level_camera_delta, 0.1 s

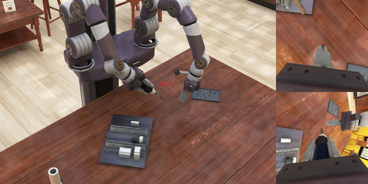R 50 1005 1241, 65 72 24, 69 -69 23, 32. L 224 1128 1310, -34 93 -12, 18 19 97, 2. Base. Camera 1218, 0 64 77, 100 -1 0

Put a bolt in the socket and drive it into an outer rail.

R508501502499503497468 L490496492506482504499 B500500500
